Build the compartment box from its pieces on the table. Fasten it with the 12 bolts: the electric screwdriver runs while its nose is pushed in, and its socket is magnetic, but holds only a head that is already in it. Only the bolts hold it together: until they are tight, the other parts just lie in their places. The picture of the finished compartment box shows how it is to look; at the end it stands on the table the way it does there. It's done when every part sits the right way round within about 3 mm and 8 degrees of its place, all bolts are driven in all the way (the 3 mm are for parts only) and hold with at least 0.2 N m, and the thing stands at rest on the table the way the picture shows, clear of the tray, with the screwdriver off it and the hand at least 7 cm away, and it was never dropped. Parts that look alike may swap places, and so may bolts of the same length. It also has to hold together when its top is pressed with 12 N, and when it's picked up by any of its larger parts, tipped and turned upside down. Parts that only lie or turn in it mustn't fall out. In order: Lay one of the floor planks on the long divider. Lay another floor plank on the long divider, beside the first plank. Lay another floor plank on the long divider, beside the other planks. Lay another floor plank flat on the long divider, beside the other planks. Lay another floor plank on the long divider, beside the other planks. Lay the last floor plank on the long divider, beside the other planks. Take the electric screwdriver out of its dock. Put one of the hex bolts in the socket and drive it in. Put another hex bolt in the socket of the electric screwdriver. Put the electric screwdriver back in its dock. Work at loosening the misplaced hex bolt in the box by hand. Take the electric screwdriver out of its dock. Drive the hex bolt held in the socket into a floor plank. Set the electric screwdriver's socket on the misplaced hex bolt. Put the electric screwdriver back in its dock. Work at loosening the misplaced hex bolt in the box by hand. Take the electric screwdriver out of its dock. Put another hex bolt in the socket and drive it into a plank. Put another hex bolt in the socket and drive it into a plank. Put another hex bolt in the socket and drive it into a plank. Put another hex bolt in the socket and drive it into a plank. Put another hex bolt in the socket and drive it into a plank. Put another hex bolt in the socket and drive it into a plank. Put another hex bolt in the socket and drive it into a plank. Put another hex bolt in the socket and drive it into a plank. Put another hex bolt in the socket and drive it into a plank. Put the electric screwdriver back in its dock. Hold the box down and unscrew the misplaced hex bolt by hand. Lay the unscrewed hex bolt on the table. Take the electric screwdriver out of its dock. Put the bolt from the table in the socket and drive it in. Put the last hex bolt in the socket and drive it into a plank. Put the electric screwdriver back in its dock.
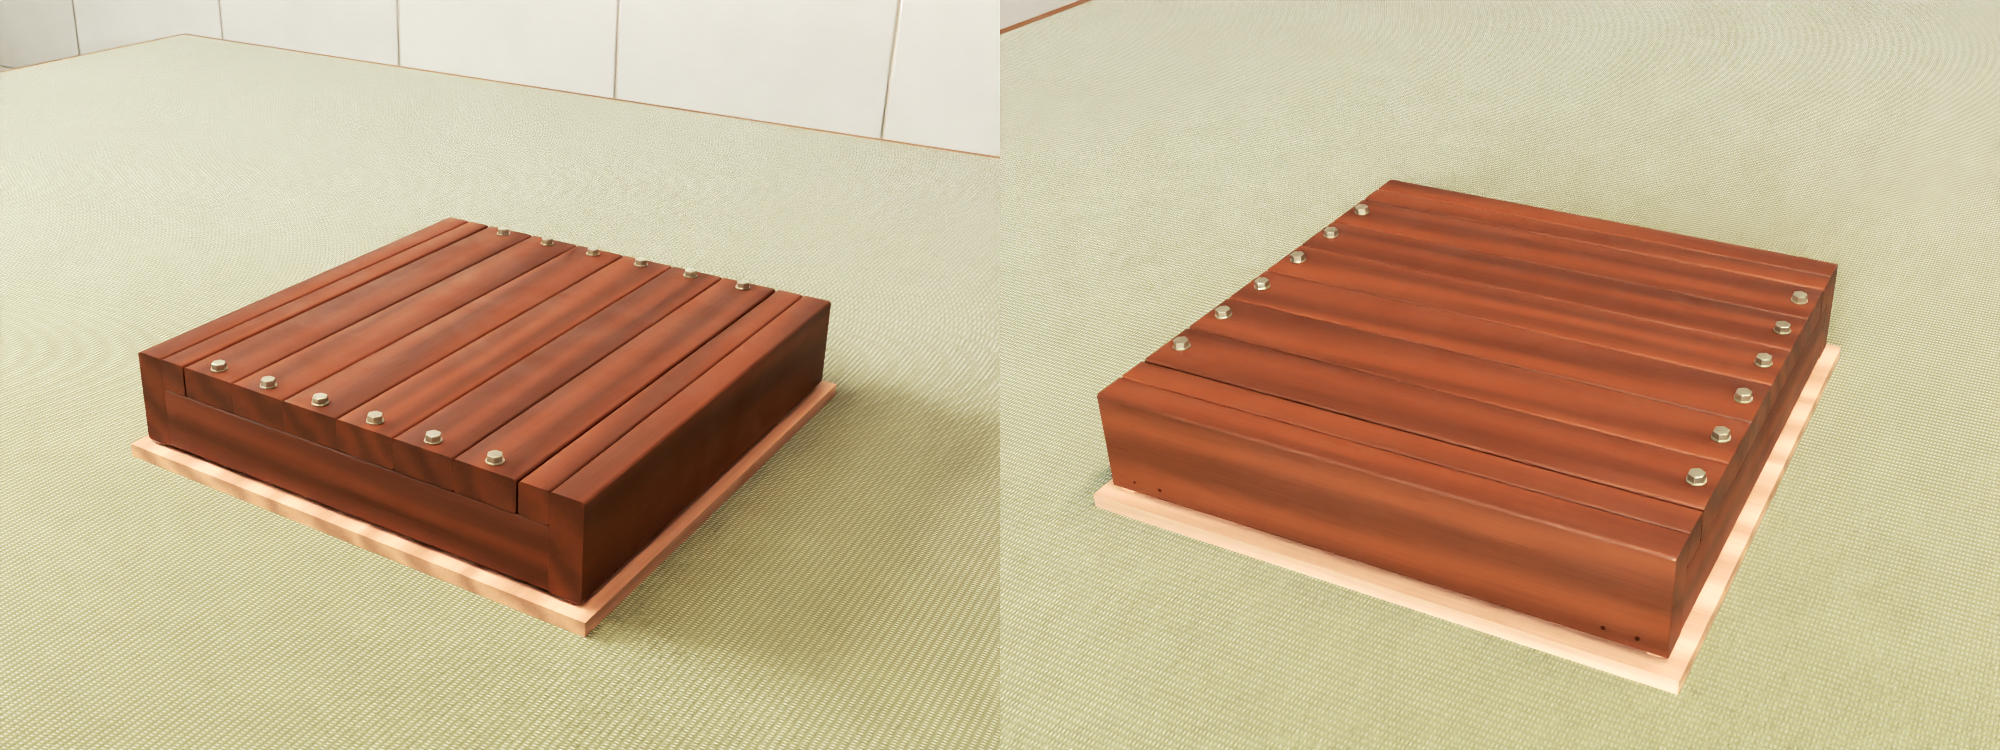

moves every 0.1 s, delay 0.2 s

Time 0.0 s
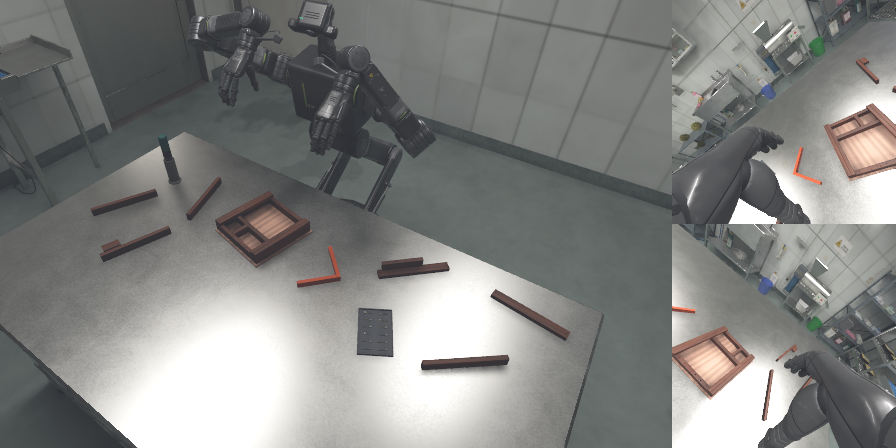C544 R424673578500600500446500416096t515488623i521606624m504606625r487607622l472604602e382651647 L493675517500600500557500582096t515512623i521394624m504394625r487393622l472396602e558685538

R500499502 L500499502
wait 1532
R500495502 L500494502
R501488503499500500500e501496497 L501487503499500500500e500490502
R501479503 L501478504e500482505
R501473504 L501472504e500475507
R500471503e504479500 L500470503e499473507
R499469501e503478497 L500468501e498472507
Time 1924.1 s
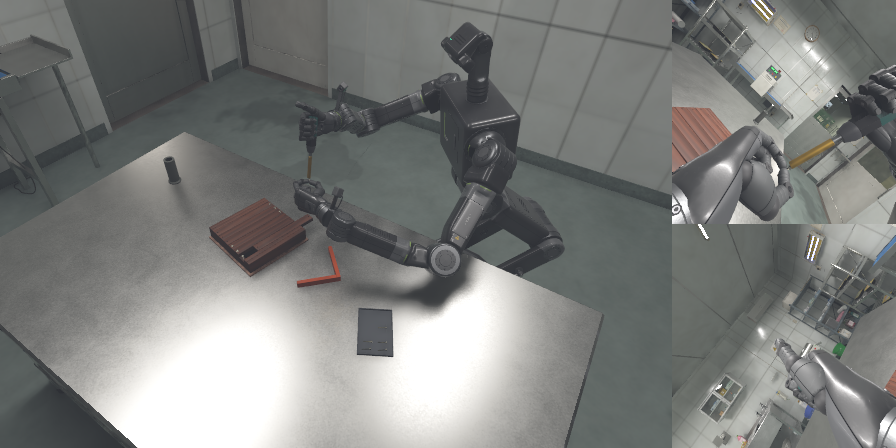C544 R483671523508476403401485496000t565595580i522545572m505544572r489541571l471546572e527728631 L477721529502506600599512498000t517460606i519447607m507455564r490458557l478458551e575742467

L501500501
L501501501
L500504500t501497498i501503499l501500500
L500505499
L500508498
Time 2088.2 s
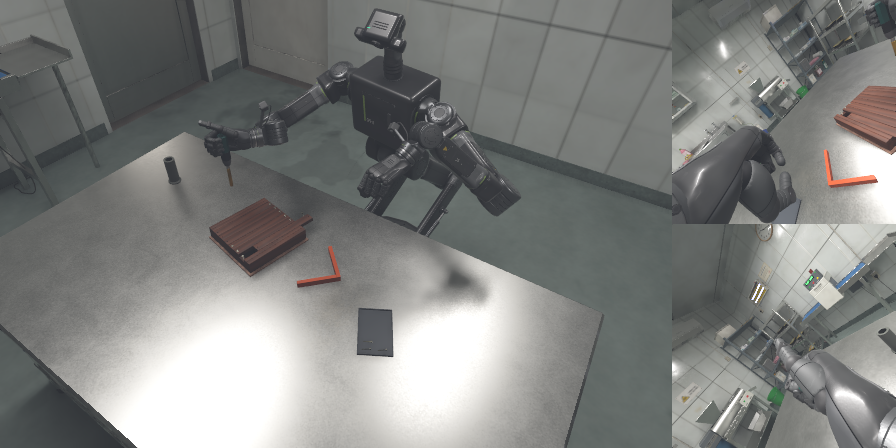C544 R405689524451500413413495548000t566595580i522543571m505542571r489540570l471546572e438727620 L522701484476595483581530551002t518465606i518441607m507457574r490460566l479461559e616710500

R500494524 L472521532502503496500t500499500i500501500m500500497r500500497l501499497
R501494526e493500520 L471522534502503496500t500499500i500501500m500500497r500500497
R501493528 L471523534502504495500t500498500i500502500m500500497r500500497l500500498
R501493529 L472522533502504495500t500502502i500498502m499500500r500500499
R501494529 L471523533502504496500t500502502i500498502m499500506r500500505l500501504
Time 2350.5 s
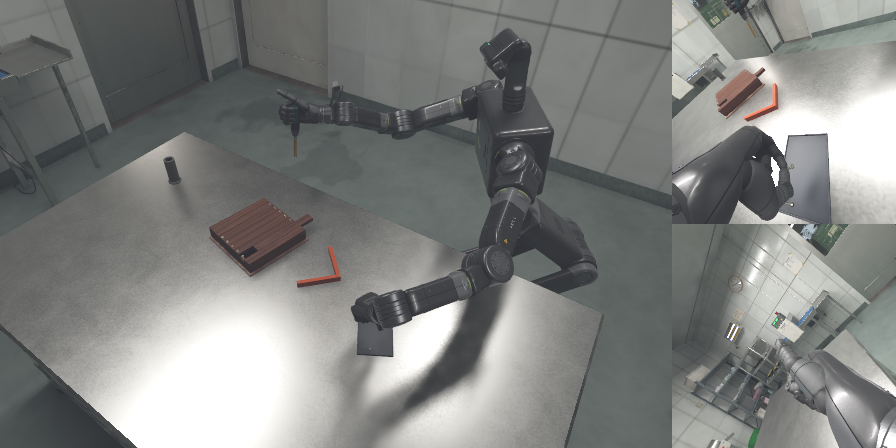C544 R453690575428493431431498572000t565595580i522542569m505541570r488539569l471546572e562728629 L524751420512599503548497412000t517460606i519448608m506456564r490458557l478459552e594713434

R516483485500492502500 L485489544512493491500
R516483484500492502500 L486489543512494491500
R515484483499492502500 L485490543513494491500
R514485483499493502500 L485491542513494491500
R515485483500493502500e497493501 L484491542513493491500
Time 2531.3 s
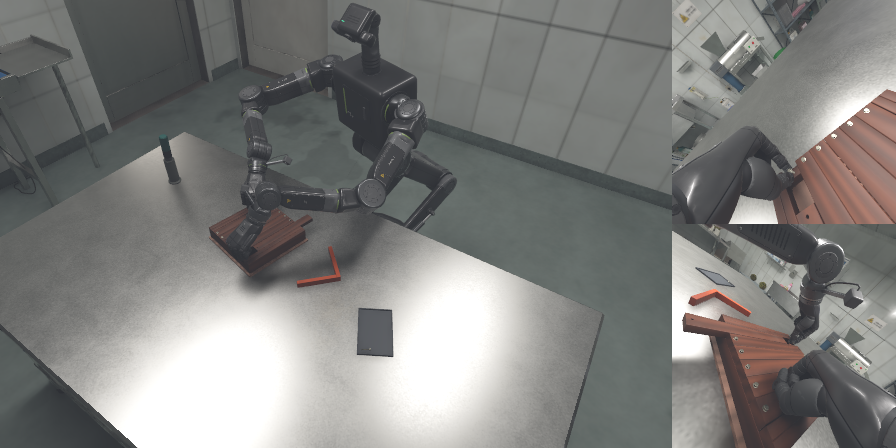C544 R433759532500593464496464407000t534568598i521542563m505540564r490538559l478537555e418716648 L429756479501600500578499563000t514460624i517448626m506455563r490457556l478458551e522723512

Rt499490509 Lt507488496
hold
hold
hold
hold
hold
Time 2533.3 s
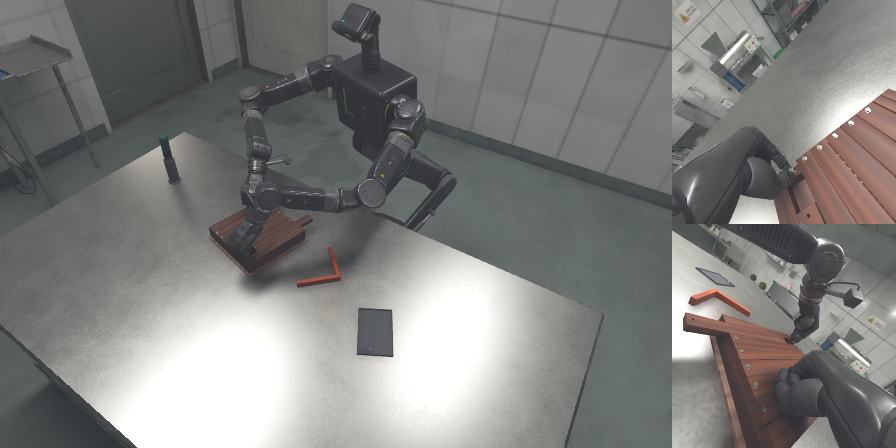C544 R433759532500593464496464407000t534568598i521543563m505540564r490538559l478537555e418716648 L429755478501600499578500563000t516459624i517448625m506455563r490457556l478458551e522723512

L497498504500483500500
L497498504500481500500
L496498504500486500500
Lt501489496i502510496
L497498504500498500500
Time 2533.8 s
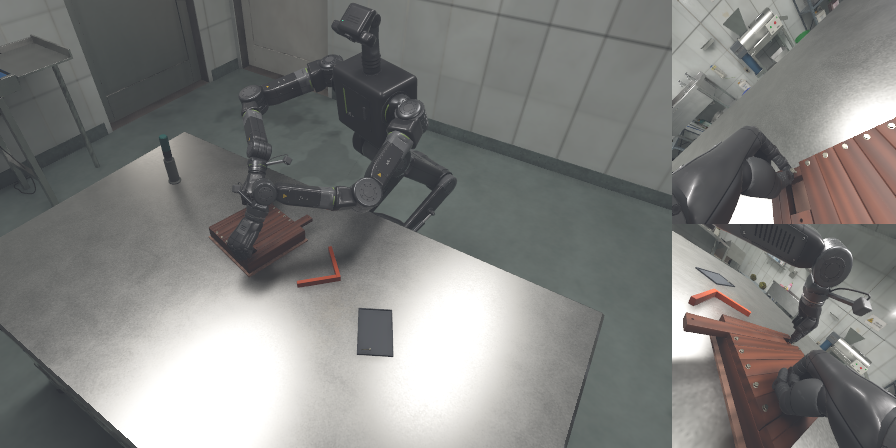C544 R433759532500593464496464407000t534568598i521543563m505540564r490538559l478537555e418716648 L429755478501600500561500580000t515457624i517450625m506455563r490457556l478458551e520723514

hold
L497499504i501512495
hold
hold
hold
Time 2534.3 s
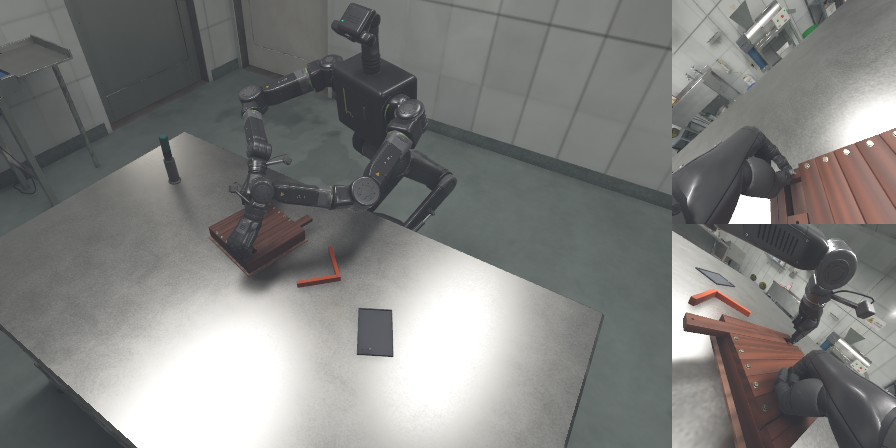C544 R433759532500593464496464407000t534568598i521543563m505540564r490538559l478537555e418716648 L429755479501600499558500582000t512456623i517449625m506455563r490457556l478458551e518723515

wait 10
Rt498490509
hold
hold
hold
hold
hold
hold
hold
hold
hold
Rt499489509
hold
hold
hold
hold
hold
hold
hold
L498499503500499501500
L498499503500494501500
L498499504500489500500
L498499504501486500500t504491497
L498498504500487500500
L498498503500492500500
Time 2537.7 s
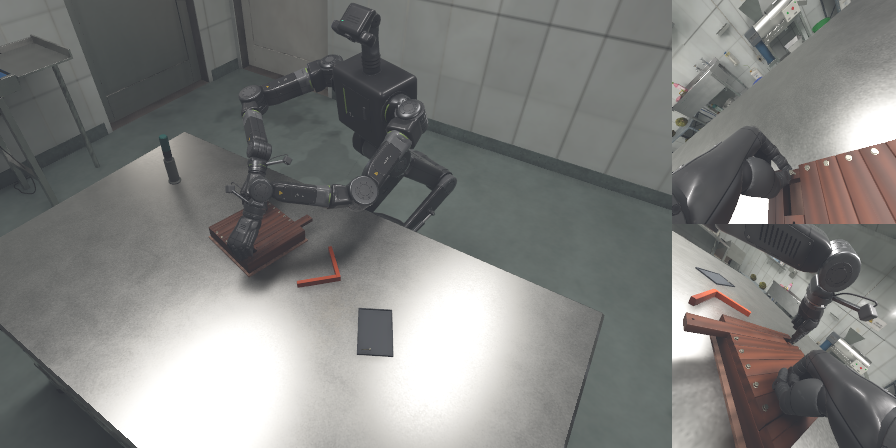C544 R433759532500593464496464407000t534568598i521543563m505540564r490538559l478537555e418716648 L429755479501600499549500587000t512455623i517449625m506455563r490457556l478458551e517723516

hold
L498499503
hold
hold
hold
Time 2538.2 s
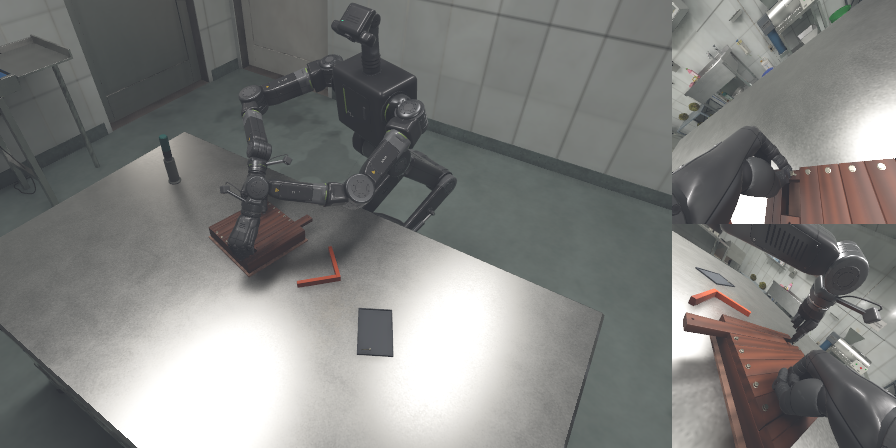C544 R433759532500593464496464407000t534568598i521543563m505540564r490538559l478537555e418716648 L429755479500600500540500592000t512454622i517449625m506455563r490457556l478458551e514722517

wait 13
Rt498488509
hold
hold
hold
hold
hold
hold
hold
hold
hold
hold
Rt499489509
hold
hold
hold
hold
Lt505497499i502509497m500500502r500500501l500501501
Lt504505501i500500499m500502506r500501506l500500503
Lt504512502i499492500m500501508r500502505l501503506
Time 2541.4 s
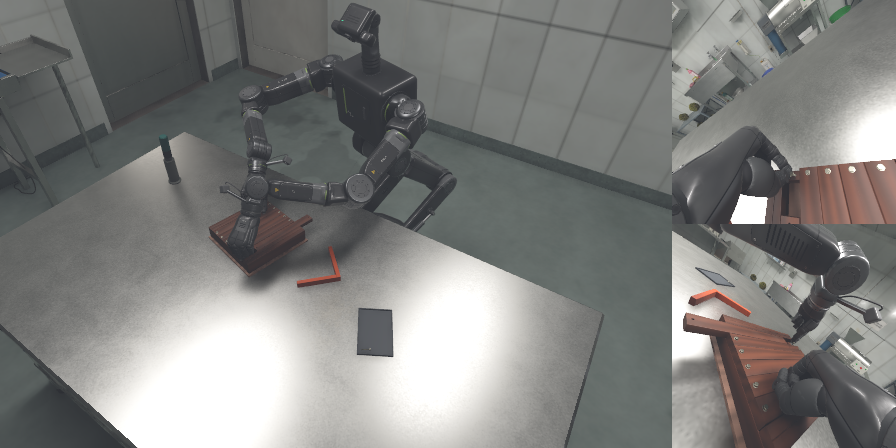C544 R433759532500593464496464407000t534568598i521543563m505540564r490538559l478537555e418716648 L429754479500600500540500592000t511453622i517449625m506455563r490457556l478458551e514722517

Lt504513502i499491500r500502507l501502506
Lt505513502i499491500m500499504
Lt504508501i499496500m500500502r500500504l500501502
Lt501502500i500499500m500500502l500500502
Lt500498500
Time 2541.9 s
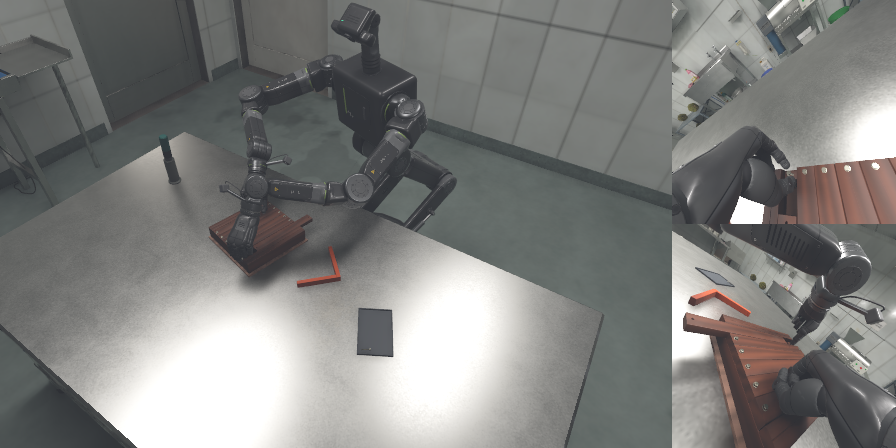C544 R433759532500593464495464407000t534568598i521543563m505540564r490538559l478537555e418716648 L428755480500600500540500592006t515468624i516440625m506456572r490460564l479461558e514722517

Lt499497500m500500501l500500501
Lt499498500m500501501
hold
hold
hold
hold
Rt498488510
hold
hold
Rt498488509
hold
hold
hold
hold
hold
hold
hold
hold
hold
hold
hold
hold
Rt498488510
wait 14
L500498500
L500495500t500503500i499498500
L501493501500502500500t500506500i499494500
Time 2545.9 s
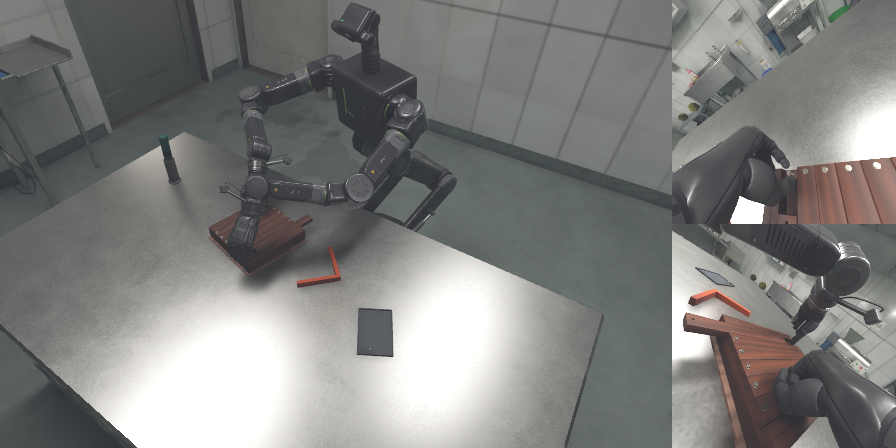C544 R433759532500593464495464407000t534568598i521543563m505540564r490538559l478537555e418716648 L428755480500600500540500592004t515467624i516439625m506457574r490460566l479461560e514722517

L501492502500505500500
L502492502500509500500
L501492503500512500500
L502493503500514500500
L501494505501516500500
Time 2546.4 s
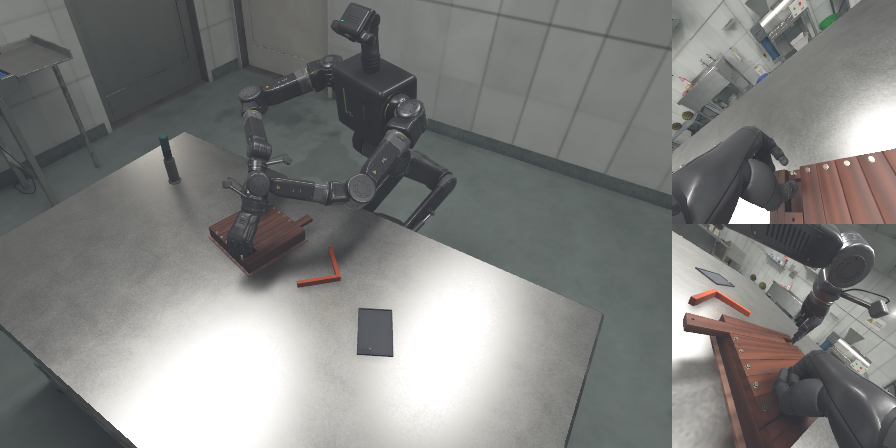C544 R433759532500593464496464407000t534568598i521543563m505540564r490538559l478537555e418716648 L429751480500600500548500588012t515472624i515434625m506457574r490460566l479461560e515722516

L501494504501516500500
L501494504500515500500
L501495503500512500500
L502497503501509500500e507497495
L501498502501505501500
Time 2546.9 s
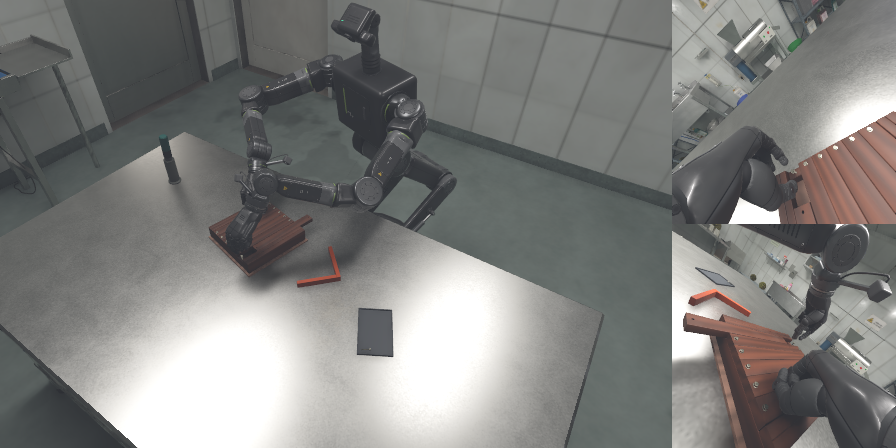C544 R433759532500593464496464407000t534568598i521543563m505540564r490538559l478537555e418716648 L429748482501600499570500572013t515473624i515434625m506457574r490460566l479461560e520722513

L500498500500502501500
hold
hold
hold
hold
hold
hold
hold
hold
hold
hold
hold
Rt499488509
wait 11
Li500499500
Lt500507502i499491502
Lt500520502i499480502
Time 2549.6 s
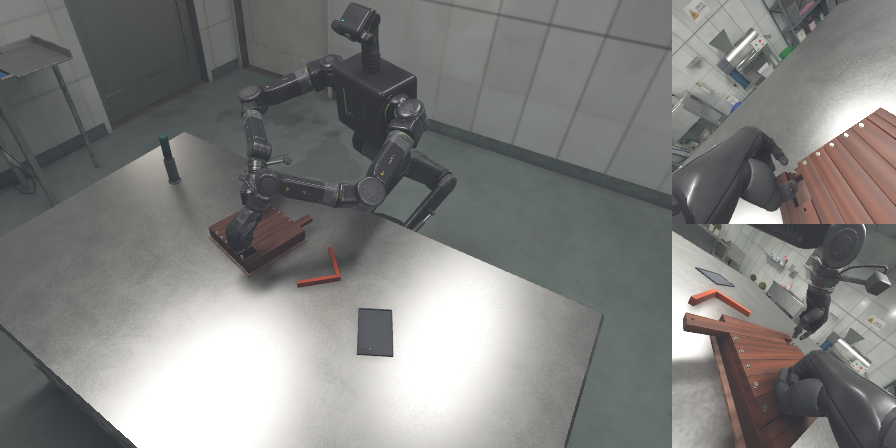C544 R433759532500593464495464407000t534568598i521543563m505540564r490538559l478537555e418715648 L429748483500600500574500567013t515473624i515434625m506457574r490460566l479461560e522721512

Rt498488510 Lt501529500i500469499
Lt500531497i501472497
Li501482497
hold
hold
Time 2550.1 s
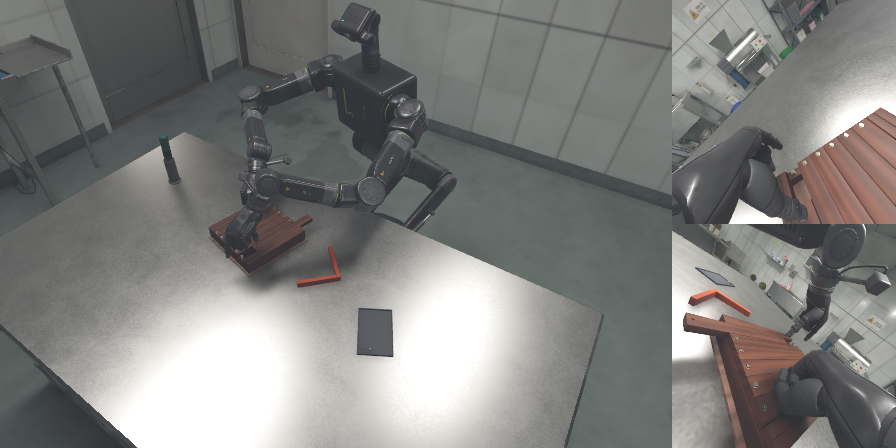C544 R433759532500593464496464407000t534568598i521543563m505540564r490538559l478537555e418715648 L429748483500600500574500567064t515506625i515398625m506457574r490460566l479461560e522721512

hold
Lt500494501i500503501
Lt500489501i499508501
L499499501500501499500t500487501i500512501
Lt500489498i500509500
Lt500490491i500505498
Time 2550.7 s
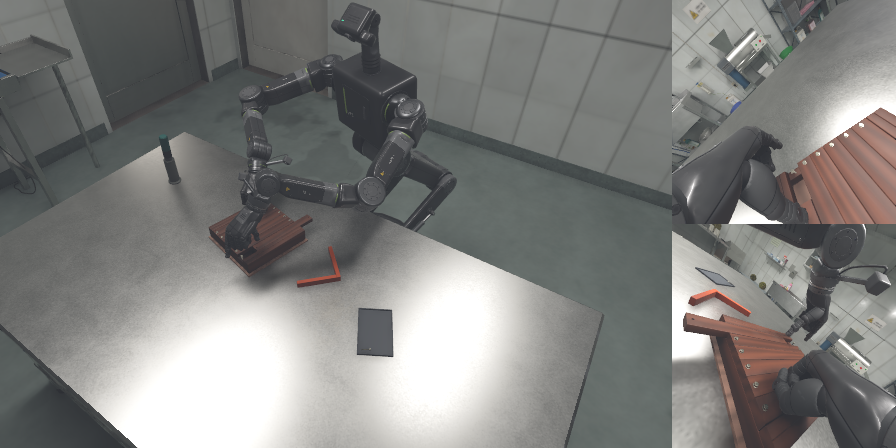C544 R433759532500593464496464407000t534568598i521543563m505540564r490538559l478537555e418715648 L429748483500600500574500567058t515503624i515403626m506457574r490460566l479461560e522721512

L500500500t501487483i500507490
Li501511483
Lt500491490i501510484
Lt501489497i501509492
Rt499487510 Lt501493499i501510498
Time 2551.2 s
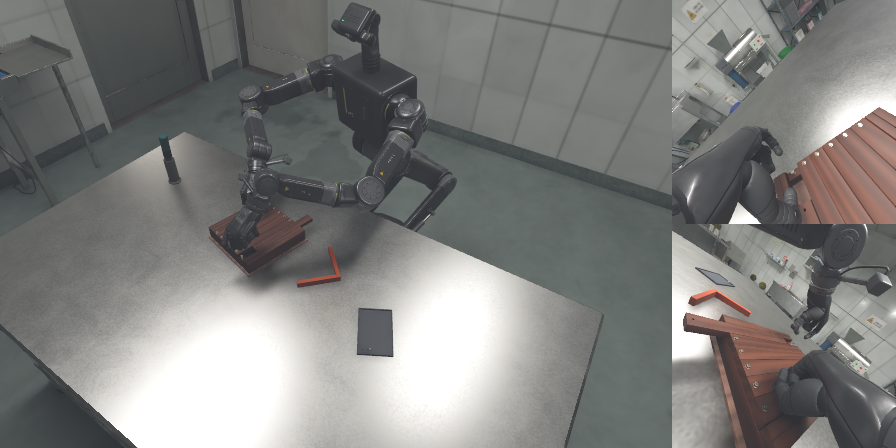C544 R433759532500593464496464407000t534568598i521543563m505540564r490538559l478537555e418716648 L429748483501600500575499566033t516485610i515418616m506457574r490460566l479461560e521721512

Lt501497500i501505500
Li501505500
Li501504500
Lt500499500i500503500
Lt500496500
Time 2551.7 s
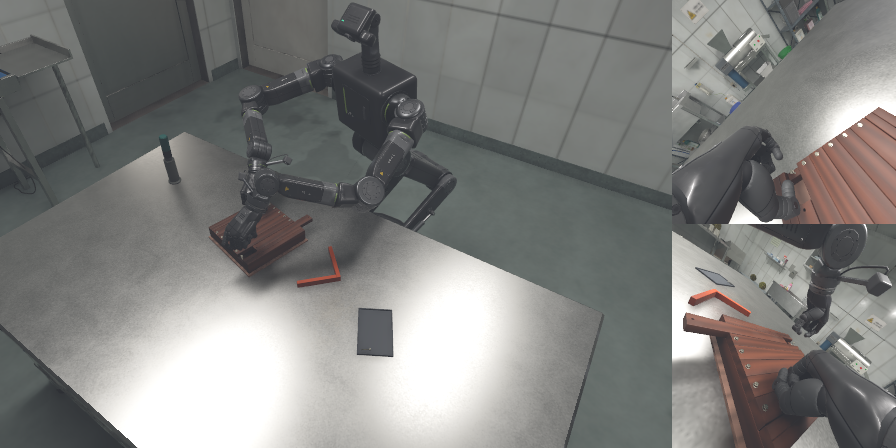C544 R433759532500593464495464407000t534568598i521543563m505540564r490538559l478537555e418715648 L429748483501600500575499566018t517476607i517430608m506457574r490460566l479461560e521721512

Lt500499499i500502499
Lt500497498i501505498m500500498r500500498l500500498
Lt500495498i501507497m500500497r500500497l501500497
Li500504498m500500497
Lt500501502i499496502m500500502r500500502l500500502
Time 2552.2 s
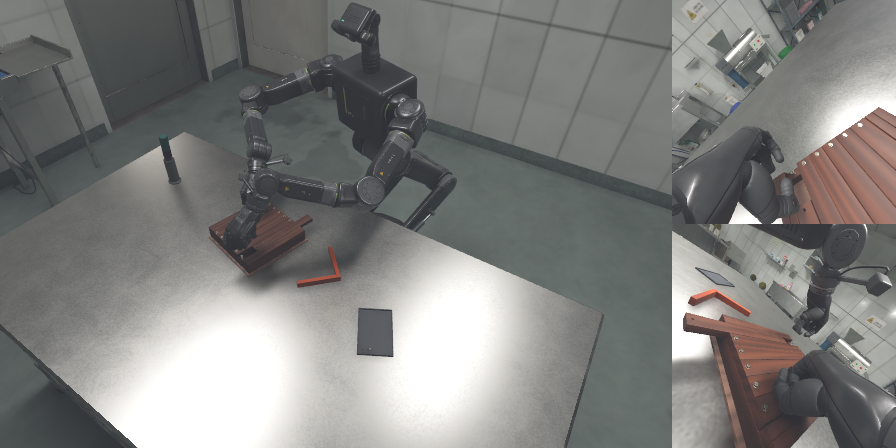C544 R433759532500593464495464407000t534568598i521543563m505540564r490538559l478537555e418715648 L429748483501600500575499566012t517473605i518436607m506457573r490460565l479461559e521721512

Lm500500502r500500502l500500502
Lm500500502r500500502
Lt500501500m500500501l500500501
Rt498487510
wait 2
L500501499500498500500t500495500i501505500
L500504497500493500500
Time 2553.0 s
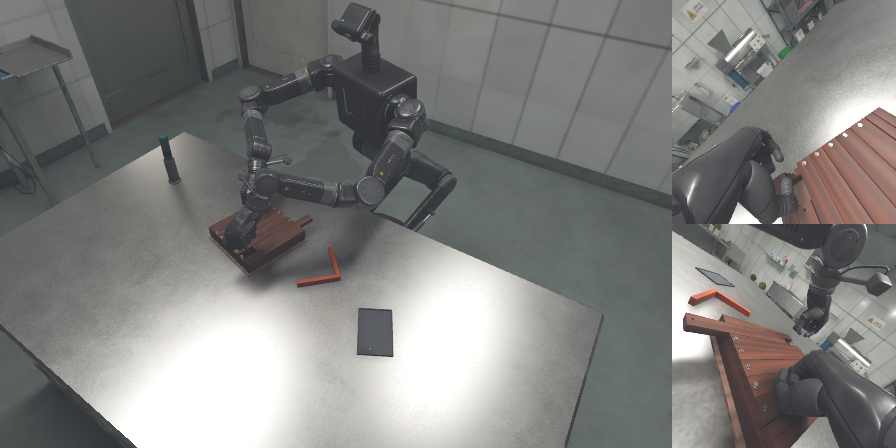C544 R433759532500593464495464407000t534568598i521543563m505540564r490538559l478537555e418715648 L429748483501600500575499566013t517473606i517434608m506457574r490460566l479461560e521721512

L499508496500489500500i500505500
L499510494500486500500t500498500i500505500
L499510494500485500500
L499510494500486501500t500498500
L498509496499490500500t500497500
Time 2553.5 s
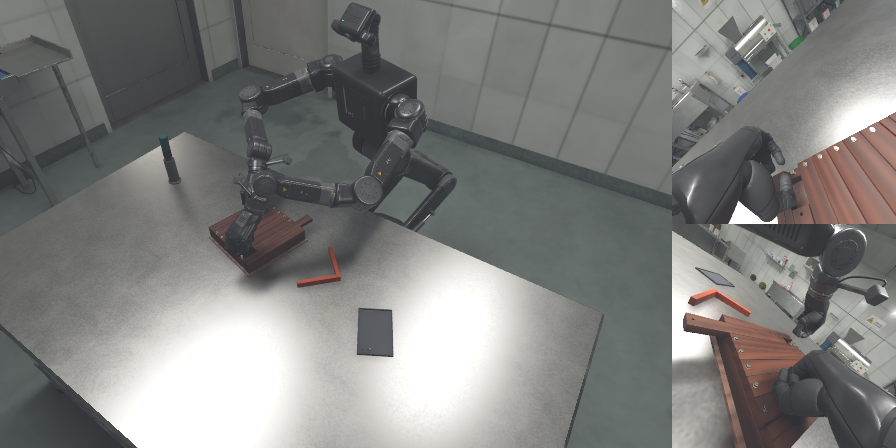C544 R433759532500593464495464407000t534568598i521543563m505540564r490538559l478537555e418715648 L428751481501600500565499576005t517468606i518440608m506457574r490460566l479461560e519721514

L499508497499494500500t500500499i500502499
L500506499500497500500t501498498i501504498m500500498r500500498l500500498
L500505500t501496498i501505497m500500497r500500497l501500497
L500503500m500500497
Lt499500502i499497502m500500502r500500502l500500502
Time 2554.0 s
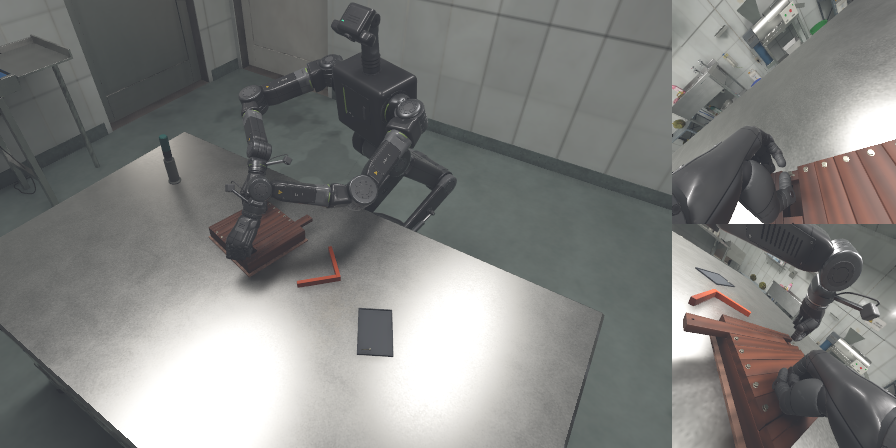C544 R433759532500593464496464407000t534568598i521543563m505540564r490538559l478537555e418715648 L428755479500600500552500585000t517465606i519443607m506457573r490460565l479461559e517723516

Lt499502502m500500502r500500502l500500502
Li499496502m500500502
Lm500499502r500500501
hold
hold
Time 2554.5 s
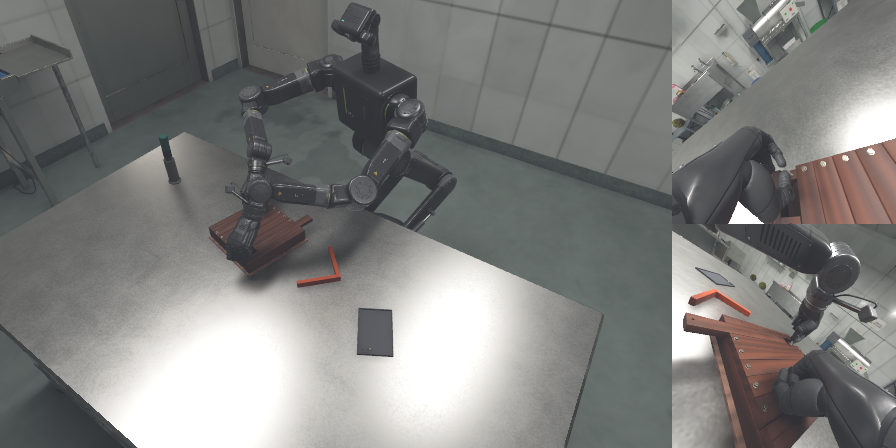C544 R433759532500593464496464407000t534568598i521543563m505540564r490538559l478537555e418715648 L428756479500600500552500585000t517464606i518442608m506457573r491460565l479461559e517723516

hold
Rt499488509
L500500501
L500501501
L501502500
L501502500
L501502500
hold
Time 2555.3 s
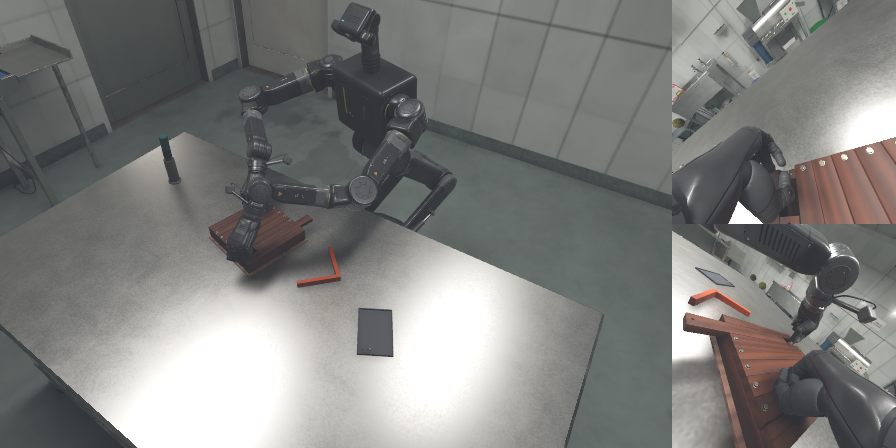C544 R433759532500593464495464407000t534568598i521543563m505540564r490538559l478537555e418715648 L428756479500600500552500585000t517464607i518441608m507456575r491460566l479461559e517723516

L500501500
Rt498488510
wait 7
Lt500497500i500503500
Lt500495500i501506500
hold
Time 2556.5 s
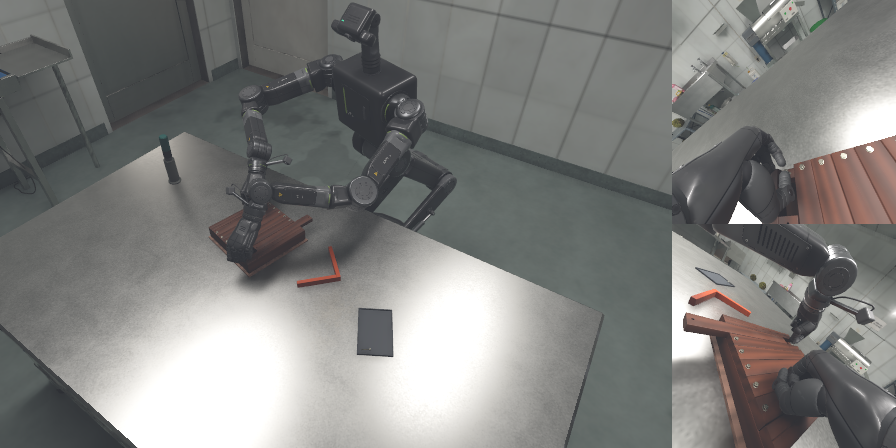C544 R433759532500593464496464407000t534568598i521543563m505540564r490538559l478537555e418715648 L428757479500600500552500585000t517464607i518441608m507456575r491460566l479461559e517724516

Lt500500499i500501499
Lt501498498i500502498m500500499r499500499
Lt501495496i501504496m500500497r500500497l500500498
Lt501492496i501506496r500500497
Lm500500497r500500497l501500497
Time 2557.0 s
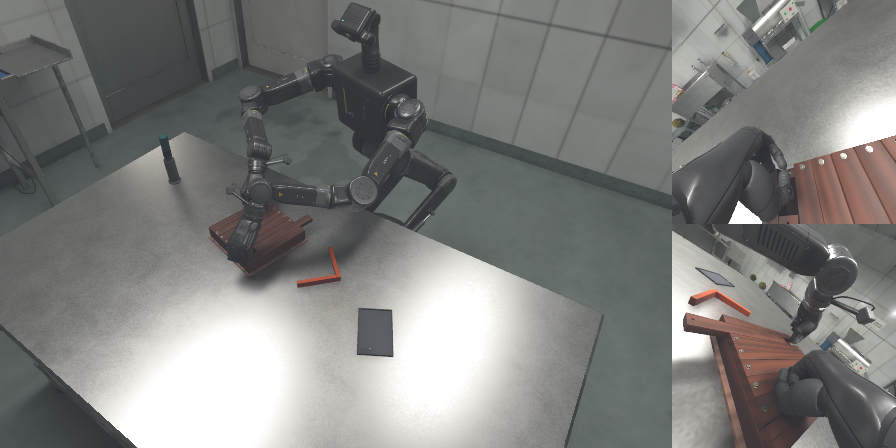C544 R433759532500593464495464407000t534568598i521543563m505540564r490538559l478537555e418716648 L428757479500600500552500585000t517463607i519446608m507456574r490460566l479461559e517724516

Lt501492496i501507497m500500497r500500497
Lm500500497r500500497l501499497
Lm500500497r500500497
Lm500500497r500500497l500500498
Lm500500497r500499497l500500498
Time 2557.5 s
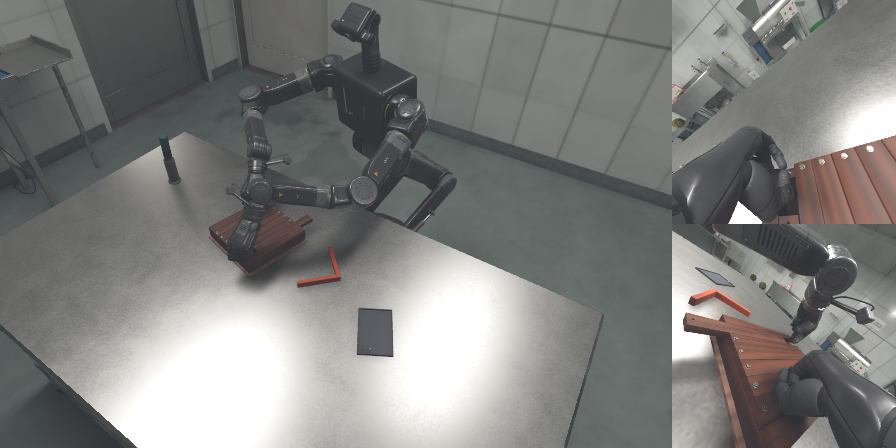C544 R433759532500593464496464407000t534568598i521543563m505540564r490538559l478537555e418716648 L428757479500600500552500585000t517462607i519446608m507456569r490460561l480461555e517724516

Lm500500497
Lm500500497l500499499
Lr499499499l500499499
Lm500499498
Lr499499499l500499499
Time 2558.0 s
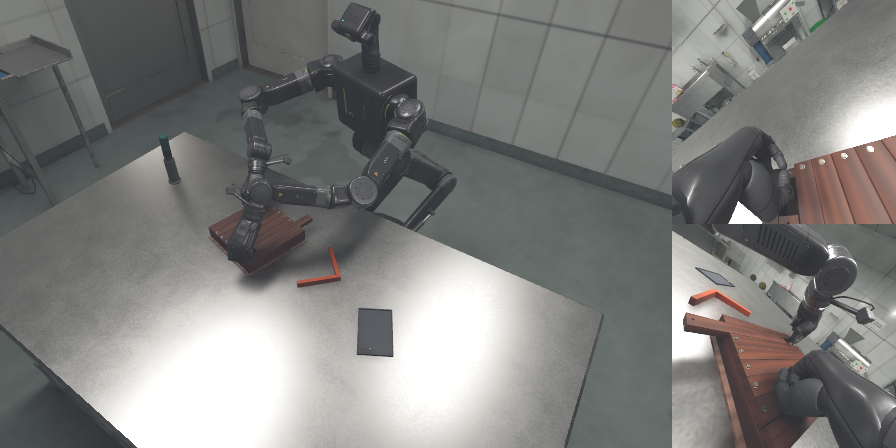C544 R433759532500593464496464407000t534568598i521543563m505540564r490538559l478537555e418716648 L428757479500600500552500585000t517462607i519447608m507456565r491459557l479460552e517724516

Lt502488493i502510493r500498499
Lt503485491i503513491
Lt503484490i503513490
Rt499488509 Lt503483490i503514490
Li503514490
hold
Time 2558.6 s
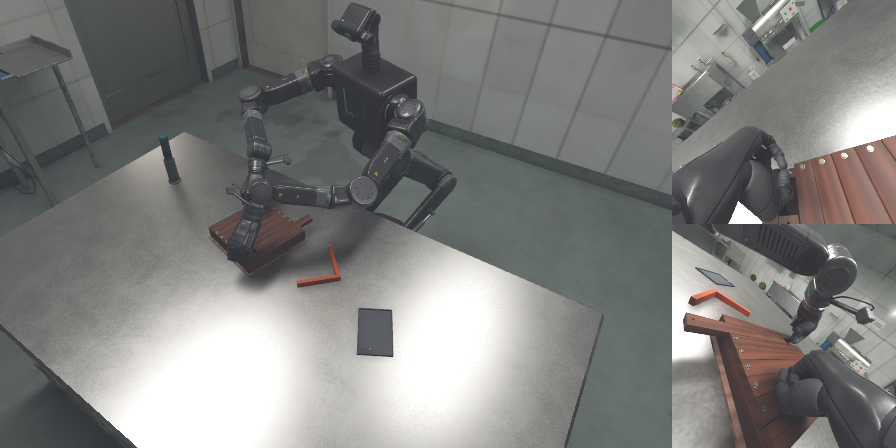C544 R433759532500593464496464407000t534568598i521543563m505540564r490538559l478537555e418716648 L428757479500600500552500585000t517462607i519446608m507455563r490457556l478459551e517724516

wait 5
L499500500500498500500
L500500500500494500500
L500500500499490500500
L500500500500488500500
L499500500500489500500
hold
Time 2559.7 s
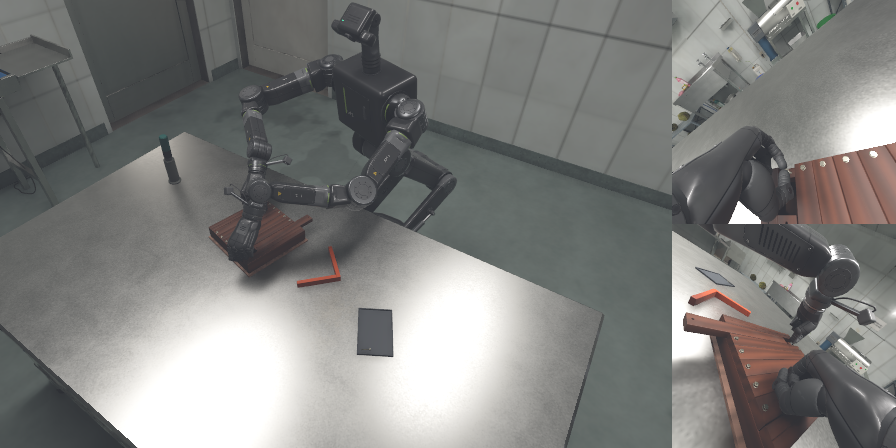C544 R433759532500593464495464407000t534568598i521543563m505540564r490538559l478537555e418716648 L428757479500600500546500589000t517462607i519446608m507455563r490457556l478459551e516723517

hold
L499500500500499500500
hold
Rt499488510
hold
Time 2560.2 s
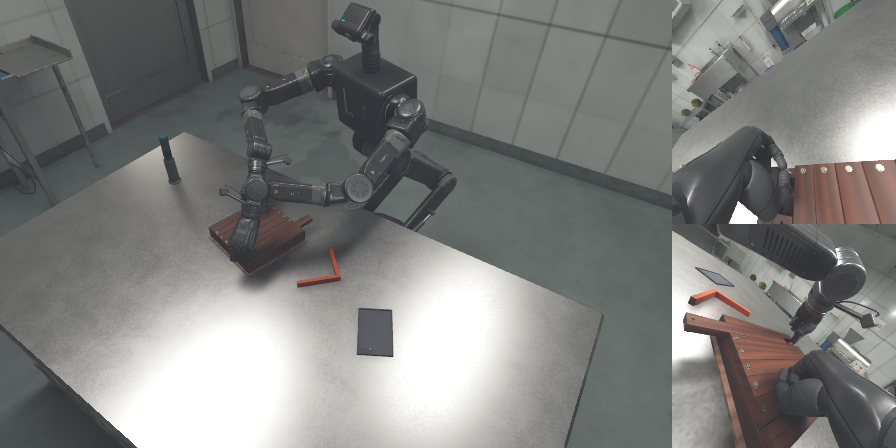C544 R433759532500593464495464407000t534568598i521543563m505540564r490538559l478537555e418716648 L428757479500600500536500593000t517462607i519446608m507455563r490457556l478459551e514723518

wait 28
Lt504483489
hold
hold
Rt499487509
hold
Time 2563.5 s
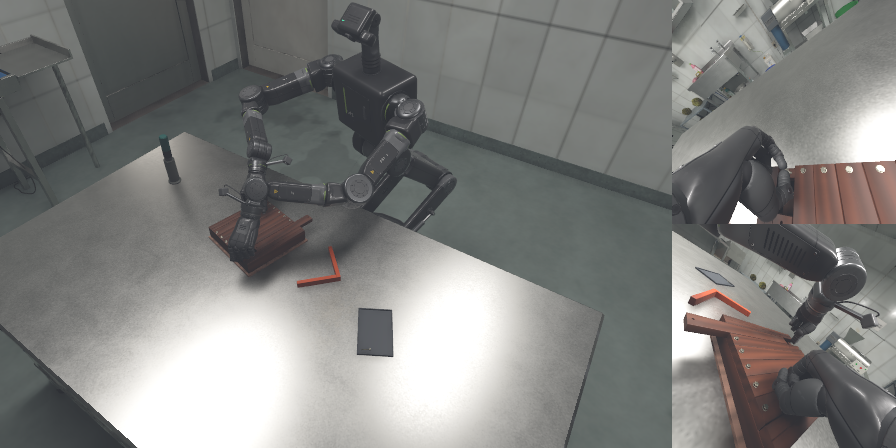C544 R433759532500593464495464407000t534568598i521543563m505540564r490538559l478537555e418716648 L428757479500600500536500593000t517462607i519447608m507455563r490457556l478459551e513723518

hold
hold
hold
hold
Rt499488510
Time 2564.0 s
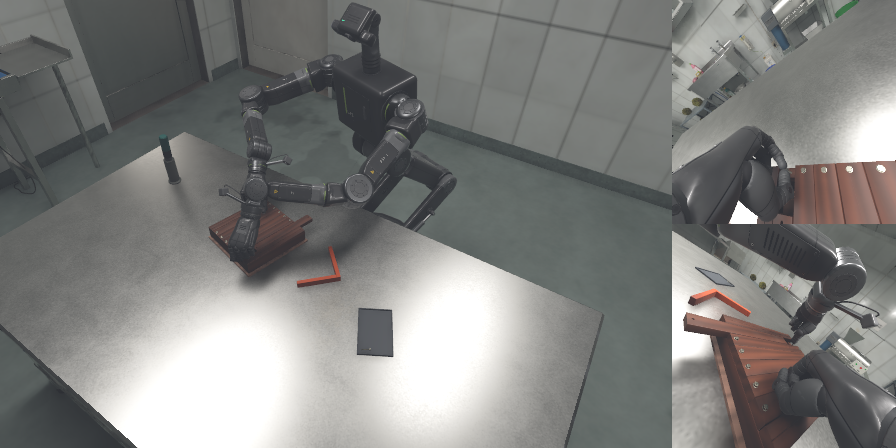C544 R433759532500593464495464407000t534568598i521542563m505540564r490538559l478537555e418716648 L428757479500600500536500593000t517462607i519447608m507455563r490457556l478459551e513723518

hold
hold
hold
hold
hold
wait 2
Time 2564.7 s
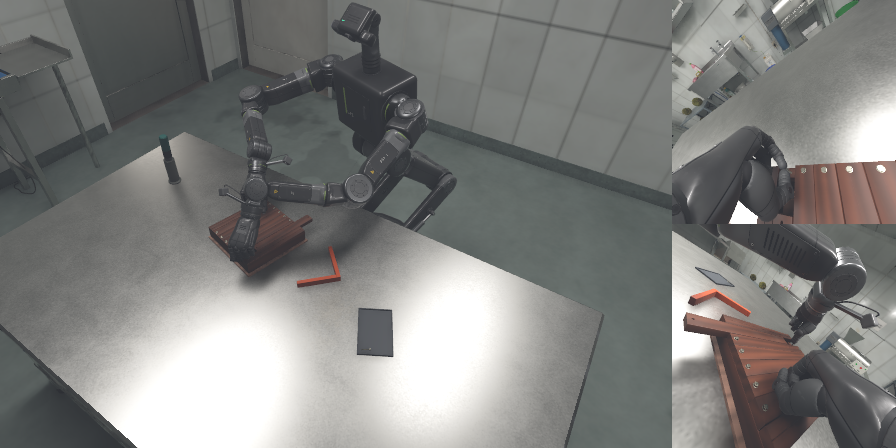C544 R433759532500593464495464407000t534568598i521542563m505540564r490538559l478537555e418716648 L428757479500600500536500593000t517462607i519447608m507455563r490457556l478459551e513723518

hold
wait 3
L499500500500498500500
L499500500500494500500
L500500500500491499500
L500500500500490499500
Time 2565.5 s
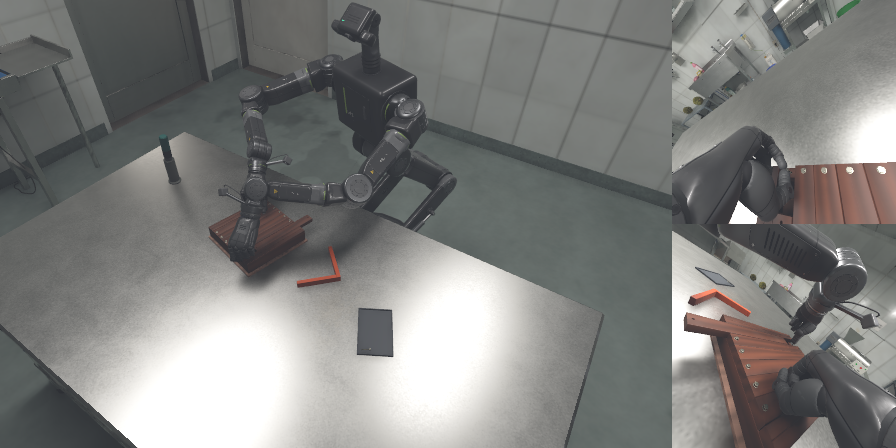C544 R433759532500593464495464407000t534568598i521542563m505540564r490538559l478537555e418716648 L428757479500600500534500594000t517462607i519447608m507455563r490457556l478459551e513723519

L499500500500493500500
hold
L499500500500499500500
Rt499489509
hold
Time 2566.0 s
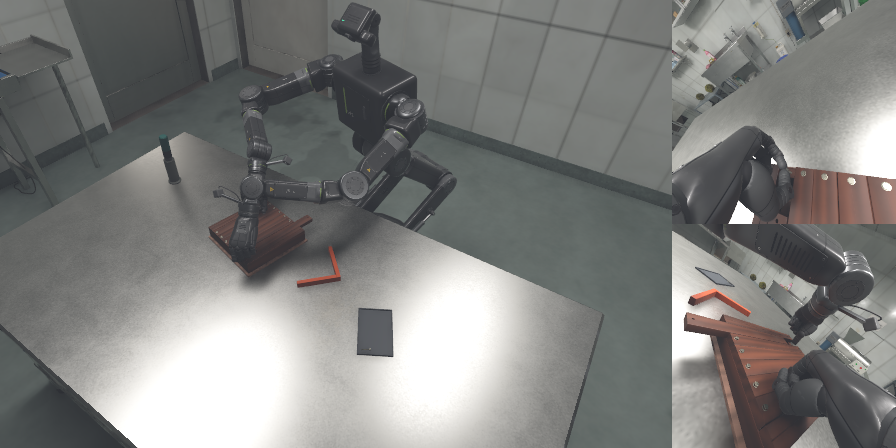C544 R433759532500593464495464407000t534568598i521542563m505540564r490538559l478537555e418716648 L429757479500600500523500597000t517462607i519447608m507455563r490457556l478459551e510722520

hold
hold
hold
hold
hold
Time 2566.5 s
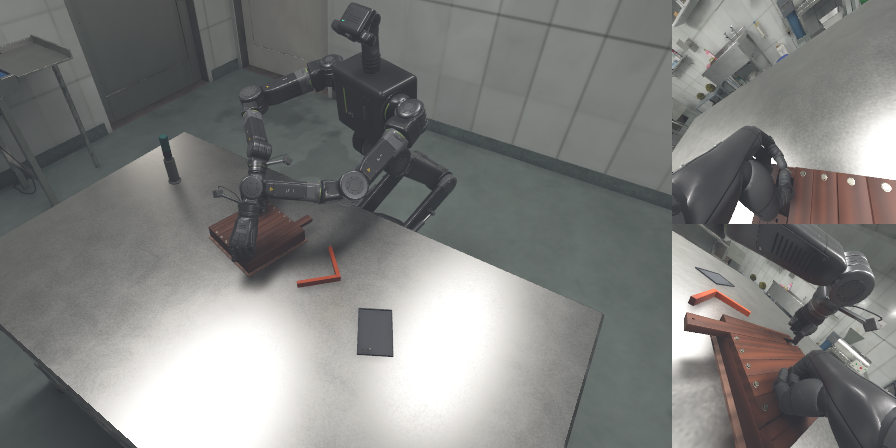C544 R433759532500593464495464407000t534568598i521543563m505540564r490538559l478537555e418716648 L428757480500600500523500597000t518462607i519447608m507455563r490457556l478459551e510722521

hold
hold
hold
hold
hold
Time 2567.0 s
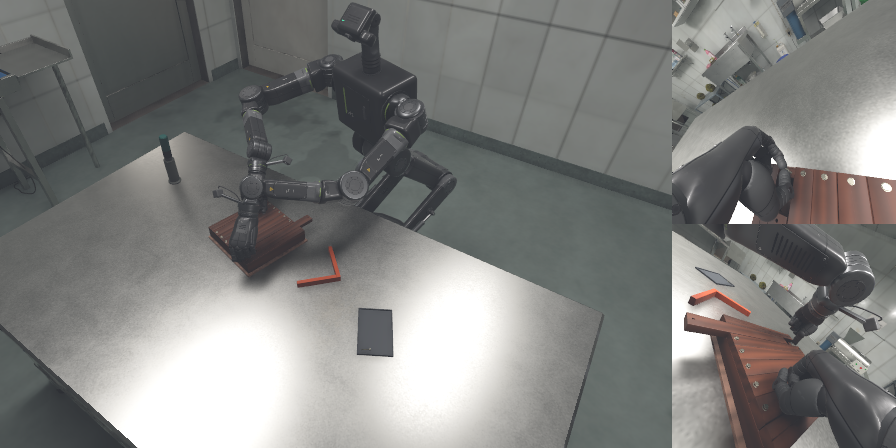C544 R433759532500593464495464407000t534568598i521543563m505540564r490538559l478537555e418716648 L429757480500600500523500597000t518462607i519447608m507455563r490457556l478459551e510722521

hold
hold
hold
hold
hold
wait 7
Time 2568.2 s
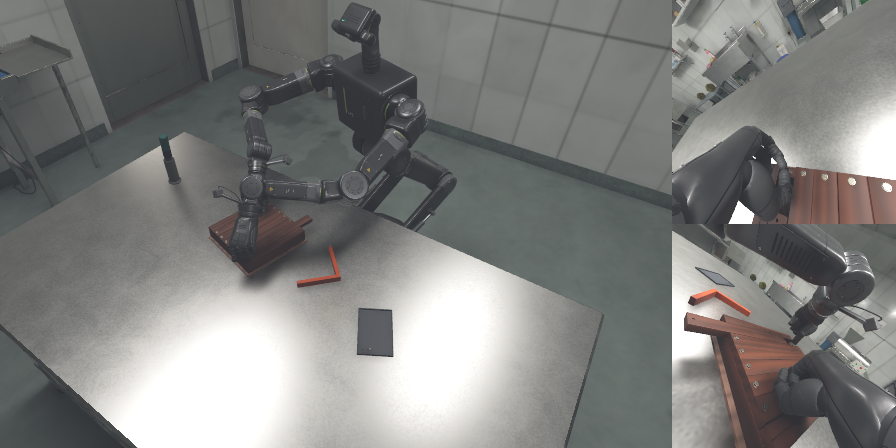C544 R433759532500593464495464407000t534568598i521543563m505540564r490538559l478537555e418716648 L429757480500600500523500597000t517462607i519447608m507455563r490457556l478459551e510722521

hold
hold
hold
hold
hold
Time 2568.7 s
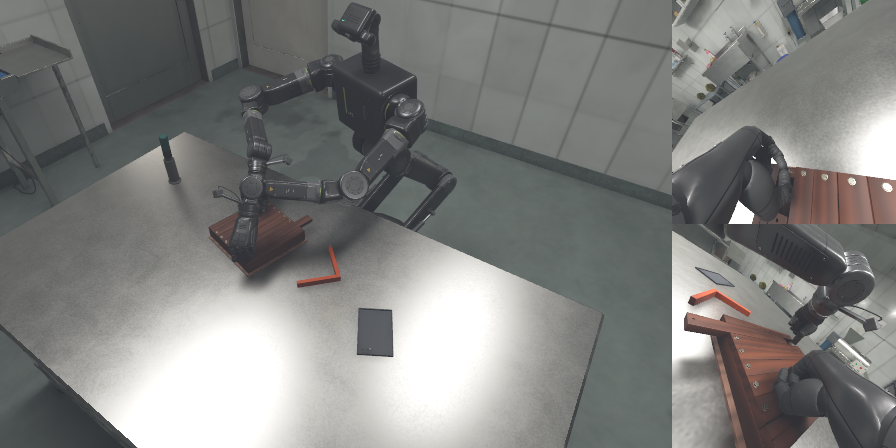C544 R433759532500593464495464407000t534568598i521543563m505540564r490538559l478537555e418716648 L429757480500600500523500597000t517462607i519447608m507455563r490457556l478459551e510722521

hold
hold
hold
hold
hold
hold
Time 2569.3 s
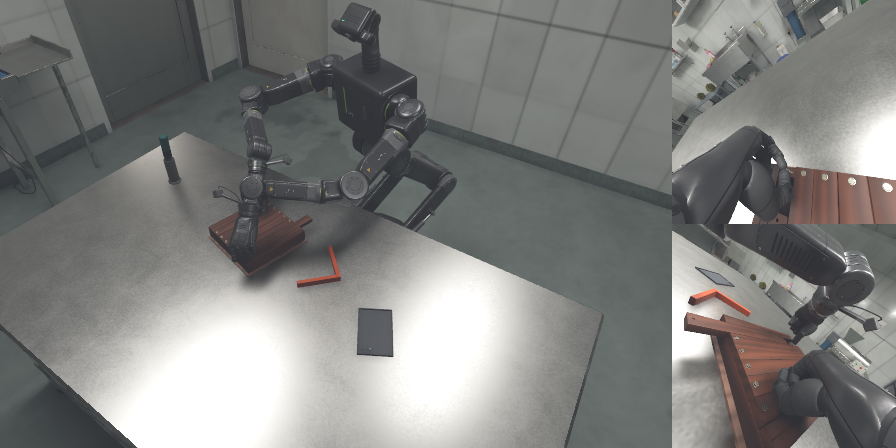C544 R433759532500593464495464407000t534568598i521543563m505540564r490538559l478537555e418716648 L429757479500600500523500597000t517462607i519447608m507455563r490457556l478459551e510722521

hold
hold
hold
hold
hold
